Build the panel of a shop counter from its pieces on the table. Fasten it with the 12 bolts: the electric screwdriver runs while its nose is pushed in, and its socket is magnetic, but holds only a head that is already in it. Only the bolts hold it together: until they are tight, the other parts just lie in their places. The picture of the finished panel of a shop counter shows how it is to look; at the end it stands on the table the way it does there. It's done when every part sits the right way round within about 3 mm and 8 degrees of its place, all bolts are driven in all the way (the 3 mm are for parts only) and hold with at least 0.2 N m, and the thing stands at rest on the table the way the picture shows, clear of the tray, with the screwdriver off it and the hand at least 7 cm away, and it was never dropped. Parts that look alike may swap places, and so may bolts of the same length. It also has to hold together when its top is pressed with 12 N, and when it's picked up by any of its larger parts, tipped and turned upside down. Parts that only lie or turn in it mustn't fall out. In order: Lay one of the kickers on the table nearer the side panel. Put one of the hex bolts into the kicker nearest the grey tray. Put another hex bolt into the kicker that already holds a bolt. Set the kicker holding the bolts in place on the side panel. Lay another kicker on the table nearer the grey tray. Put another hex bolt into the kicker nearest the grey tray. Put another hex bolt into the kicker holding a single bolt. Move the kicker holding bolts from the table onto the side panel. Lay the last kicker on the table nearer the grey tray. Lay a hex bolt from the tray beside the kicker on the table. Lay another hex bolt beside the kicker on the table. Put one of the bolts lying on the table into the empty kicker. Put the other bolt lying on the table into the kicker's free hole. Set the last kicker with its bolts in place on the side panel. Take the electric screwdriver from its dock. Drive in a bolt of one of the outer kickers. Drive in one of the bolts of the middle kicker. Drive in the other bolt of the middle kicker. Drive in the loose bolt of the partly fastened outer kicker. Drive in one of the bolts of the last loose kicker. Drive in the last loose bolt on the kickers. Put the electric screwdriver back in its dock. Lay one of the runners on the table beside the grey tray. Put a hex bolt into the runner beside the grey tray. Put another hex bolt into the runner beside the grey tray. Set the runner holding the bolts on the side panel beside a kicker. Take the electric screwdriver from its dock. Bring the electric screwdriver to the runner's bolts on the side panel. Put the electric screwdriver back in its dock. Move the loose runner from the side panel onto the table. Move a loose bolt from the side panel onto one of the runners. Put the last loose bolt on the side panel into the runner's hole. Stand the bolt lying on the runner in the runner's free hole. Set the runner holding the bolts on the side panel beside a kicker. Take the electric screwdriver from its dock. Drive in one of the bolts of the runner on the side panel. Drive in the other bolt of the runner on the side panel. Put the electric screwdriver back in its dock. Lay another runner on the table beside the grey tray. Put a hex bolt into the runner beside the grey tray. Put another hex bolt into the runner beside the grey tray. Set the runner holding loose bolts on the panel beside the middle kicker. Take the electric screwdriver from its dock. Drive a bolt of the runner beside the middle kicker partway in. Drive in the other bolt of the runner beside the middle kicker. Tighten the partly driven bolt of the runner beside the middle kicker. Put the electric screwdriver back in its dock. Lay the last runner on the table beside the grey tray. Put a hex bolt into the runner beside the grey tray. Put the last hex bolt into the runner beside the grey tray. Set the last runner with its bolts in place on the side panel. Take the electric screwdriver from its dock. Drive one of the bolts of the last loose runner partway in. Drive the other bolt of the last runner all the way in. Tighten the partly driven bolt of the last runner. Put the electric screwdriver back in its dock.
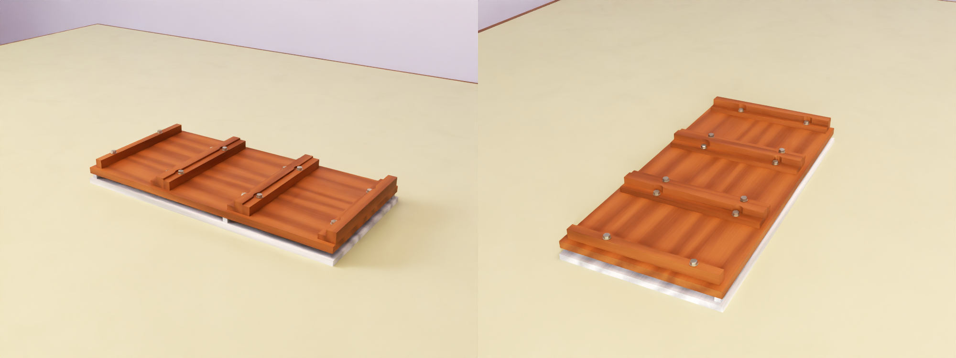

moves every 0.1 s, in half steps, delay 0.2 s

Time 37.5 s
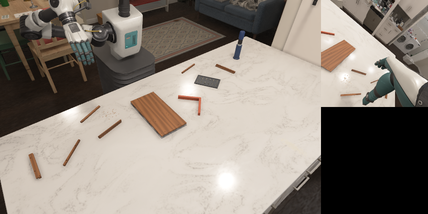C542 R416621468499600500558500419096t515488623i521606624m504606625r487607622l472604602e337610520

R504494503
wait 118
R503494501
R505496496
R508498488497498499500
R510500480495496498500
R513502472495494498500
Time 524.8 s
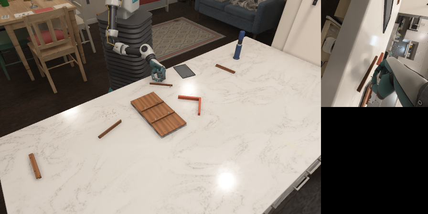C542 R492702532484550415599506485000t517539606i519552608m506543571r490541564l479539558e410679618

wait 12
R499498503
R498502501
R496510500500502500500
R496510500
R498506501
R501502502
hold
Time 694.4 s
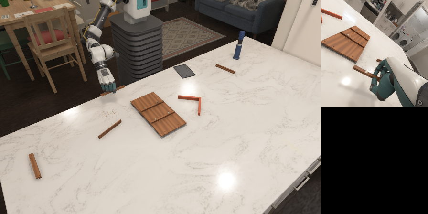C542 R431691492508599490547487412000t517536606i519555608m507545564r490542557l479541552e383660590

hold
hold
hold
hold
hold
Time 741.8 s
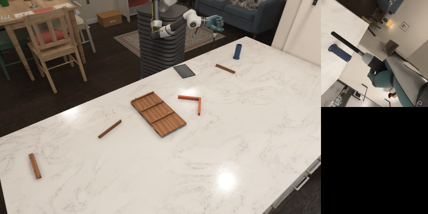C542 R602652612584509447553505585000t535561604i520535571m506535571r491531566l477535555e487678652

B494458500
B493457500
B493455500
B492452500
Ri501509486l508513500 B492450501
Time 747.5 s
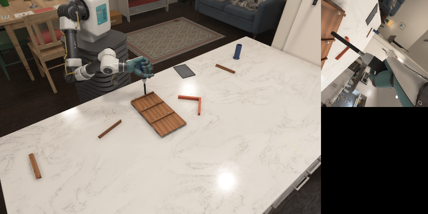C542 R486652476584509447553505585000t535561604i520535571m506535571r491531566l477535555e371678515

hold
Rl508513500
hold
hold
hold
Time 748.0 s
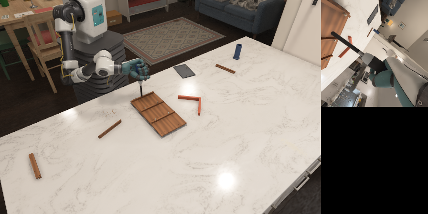C542 R485652474584509447553505585000t535561604i520535571m505535571r491531566l477535555e370678514

Rl507514499
Rl508513499
hold
hold
Rl507514499
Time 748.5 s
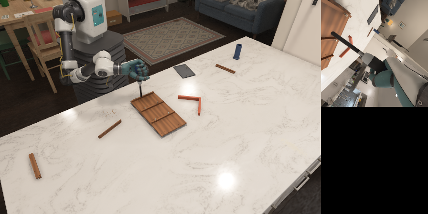C542 R484652473584509446553505584000t535561604i520535571m505535571r491531566l477535555e369678514

Rl508513499
hold
Rl507514499
hold
Rm500508485l508513500
hold
Rl507514499
R496496506l508513499
R491498509
R480502514
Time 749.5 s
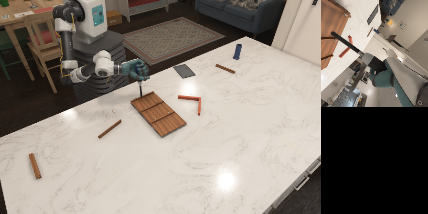C542 R484652473584509447553505584000t535561604i520535571m506535571r491531566l477535555e369678514

R466504522l507514499
R456506534
R452506538l508513500
R457506535
R470504525500498500500i500509487l507514499
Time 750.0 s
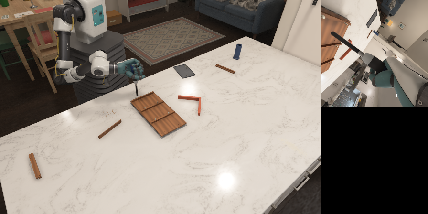C542 R474654480584509446553505584000t535561604i520535571m506535571r491531566l477535555e357678514

R483500515m499508485l508513499
R493498508
hold
hold
Rl507514499
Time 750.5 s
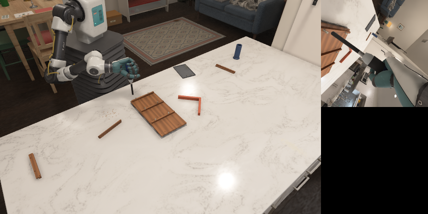C542 R471655482584509447553505585000t535561604i519535571m505535571r491531566l477535555e349676514

Rl508513499
hold
hold
hold
Rl507514499
hold
Rl508513500
Ri501509486
hold
hold
Rl507514499
Rm500508485l508513499
hold
hold
Rl507514499
Rl508513499
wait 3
Rl507514499
hold
Rm499508485l508513500
hold
hold
Rl507514499
Ri500509486l508513499
hold
hold
Rl507514499
Rl508513499
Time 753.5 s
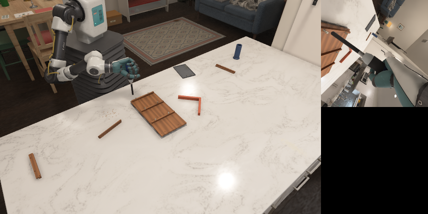C542 R471655482584509447553505585000t535561604i520535571m506535571r491531566l477535555e349676514

hold
Rl507514499
hold
hold
Rl508513499
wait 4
Rm500508485
Rl507514499
Rl508513499
R502496504
R505500502
R509502500
R515504500499502503500l507514499
R517504499
R513502500499500503500
R507500501l508513499
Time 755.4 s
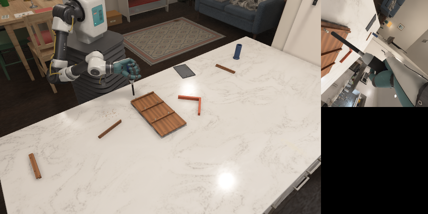C542 R473656482584509447553506585000t535561604i520535571m506535571r491531566l477535555e354679517

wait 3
Rl507514499
Rm499508485
Rr499509482
Rl508513499
hold
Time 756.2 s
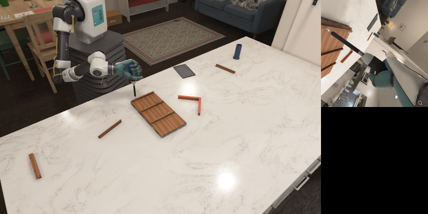C542 R475657481584509447553506585000t535561604i520535571m505534570r491531566l477535555e356679517

hold
hold
Rl508513500
hold
Rr500509483
hold
hold
hold
Rr499509483
Rm500508486
hold
hold
Rl507514499
hold
Rl508513500
hold
hold
Rl507514499
Rm499508486l508513500
Rl507514499
Rl508513500
hold
hold
hold
hold
Rr499509484
hold
hold
Ri501509486
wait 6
Rm500508486
Rr500509484
hold
R501496502
R501502502
R504506503l507514499
R504510503
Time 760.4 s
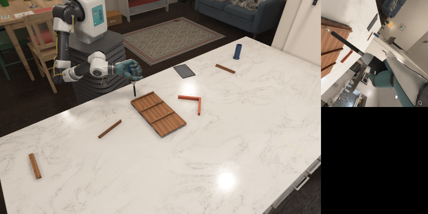C542 R475657481584509447553506585000t535561604i520535571m506535571r491531566l477535555e356679517

R504508503
R501506502l508513500
R499502503
R497500504m499508486
R497500504
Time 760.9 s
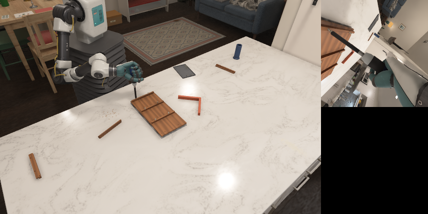C542 R475660481584509447553506585000t535561604i520535571m506535571r491531566l477535555e356680518

R497500504r499509483
R498500505l507514499
Ri500509486l508513500
hold
hold
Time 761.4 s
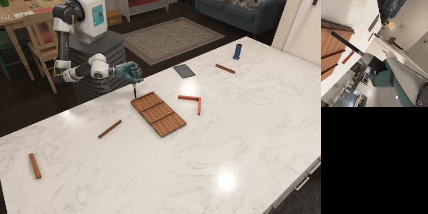C542 R475661481584510447553506585000t535561604i520535571m505535571r491531566l477535555e356680519

hold
Rl508513499
hold
hold
hold
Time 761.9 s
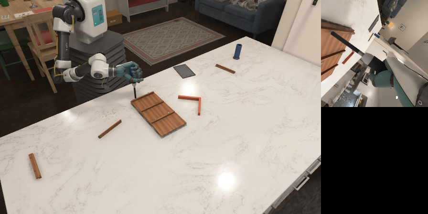C542 R475661481584510447553506585000t535561604i520535571m505535571r491531566l477535555e356680519

R501498502
R501500502
R501502502
R501504502
R503504501
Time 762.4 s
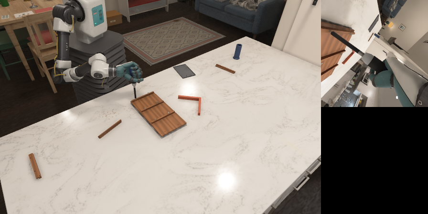C542 R475661481584510447553506585000t535561604i520535571m505535571r491531566l477535555e356680519

R503504501
R503504501m500508486
R503506501
Rr499509484
hold
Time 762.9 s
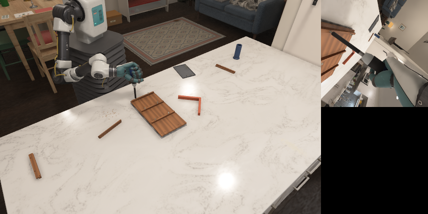C542 R476661481584510447553506585000t535561604i520535571m506534571r491531566l477535555e357680519

hold
hold
R501506502
hold
hold
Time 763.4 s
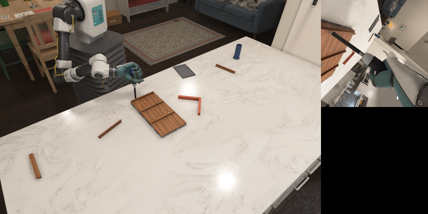C542 R476661481584511447553506585000t535561604i520535571m506534571r491531566l477535555e357680519

hold
hold
hold
hold
hold
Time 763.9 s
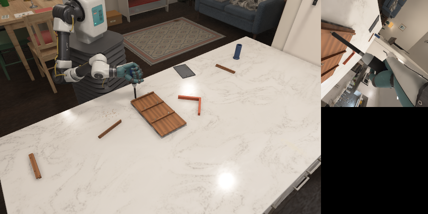C542 R476662481584511447553506585000t535561604i519535571m506534571r491531566l477535555e357680519

hold
hold
hold
Rm499508486
hold
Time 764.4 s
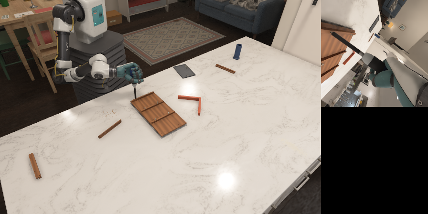C542 R476662481584511447553506585000t535561604i519535571m506534571r491531566l477535555e357680519

R501506502
Ri501509487
hold
hold
R501506502
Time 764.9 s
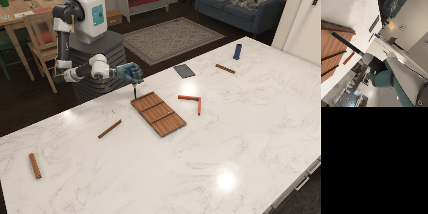C542 R476662481584511447553506585000t535561604i520535571m505534571r491531566l477535555e357680519

hold
Rr500509484
hold
R501506502l508513500
hold
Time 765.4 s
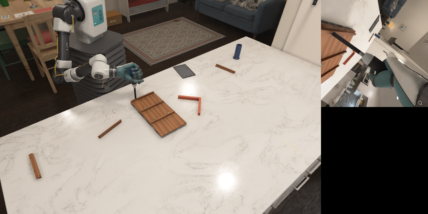C542 R476662481584511447553506585000t535561604i520535571m505534571r491531566l477535555e357680519

hold
R501506502m500508486
hold
hold
R501506502
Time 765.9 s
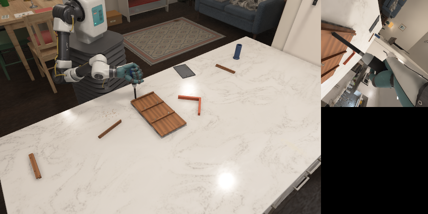C542 R476662481584511447553506585000t535561604i520535571m506535571r491531566l477535555e357681519

hold
hold
R501506502
hold
Rr499509483l508513499
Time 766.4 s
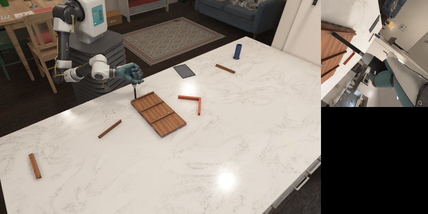C542 R476663481584511447553506585000t535561604i520535571m506535571r491531566l477535555e357681519

R501506502
hold
hold
R501506502
hold
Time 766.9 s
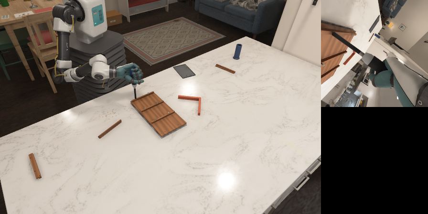C542 R476663481584511447553506585000t535561604i520535571m506535571r491531566l477535555e357681519

R501506502
hold
R501506502
Ri500509486
R501506502
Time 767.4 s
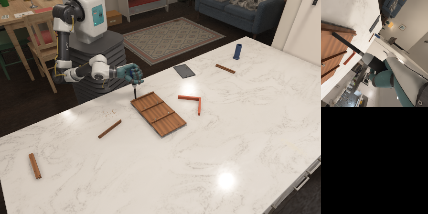C542 R476663481584511447553506585000t535561604i520535571m506535571r491531566l477535555e357681519

hold
R501506502m499508486
hold
hold
hold
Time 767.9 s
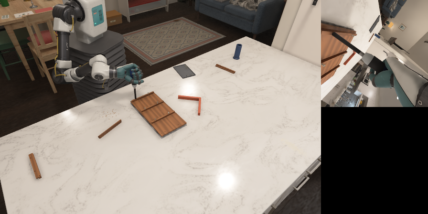C542 R476663481584511447553506585000t535561604i519535571m505535571r491531566l477535555e356681519

R501506502
hold
hold
hold
hold
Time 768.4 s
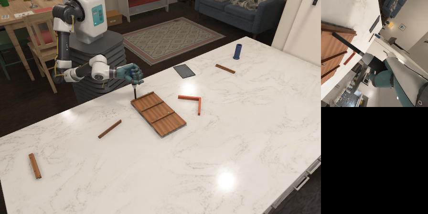C542 R476663481584511447553506585000t535561604i519535571m505535571r491531566l477535555e356681519

R501506502
Ri501509486
Rm500508486
hold
hold
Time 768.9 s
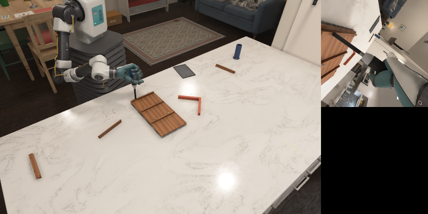C542 R475663481584511447553506585000t535562604i520535571m505535571r491531566l477535555e356681519

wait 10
R502502499
R504500498500500500500
R508502489509500505500
R519506478518500511500
R525514468525500517500r500509484
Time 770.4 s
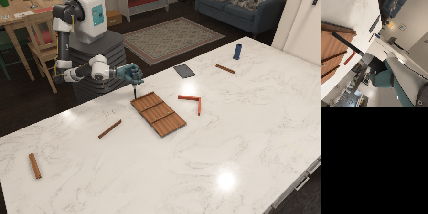C542 R476663481584512447553506585000t535562604i520535571m506535571r491531566l477535555e357680518

R530522464530502521500
R529526462532502522500
R527528463532500522500
R520520473527500516500r499509484
R513508485518500509500
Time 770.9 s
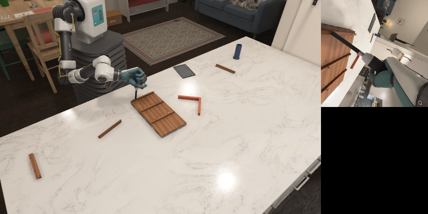C542 R482669472579538452553495584000t535562604i520535571m506535571r491531566l477535555e370677512

R505494496
R501486502501500502500
R499484503m499508485
hold
hold
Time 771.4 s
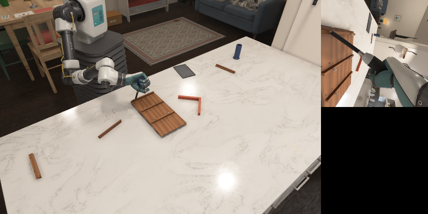C542 R484670469577548457553490584000t535562604i520535571m506535571r491531566l477535555e374675509

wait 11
Rm500508486
hold
hold
hold
R499490503
R501484502500500500500
R502476499496498497500
R505472497493494494500
